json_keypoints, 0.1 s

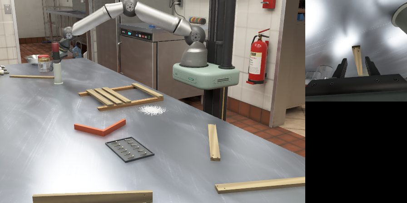R 722 -409 62, 38 -33 -86, 65 76 0, 48. Base. Camera 1177 1520 455, -47 -83 -30, -87 50 0
{"arm": {"points": [675.8, -370.1, 165.8, 699.7, -435.4, 62.3, 743.9, -383.5, 62.2]}, "base": [0.0, 0.0, 0.000]}

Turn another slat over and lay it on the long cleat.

{"arm": {"points": [697.4, -389.5, 159.9, 723.6, -454.0, 56.5, 765.9, -400.6, 56.3]}, "base": [0.0, 0.3, 0.000]}
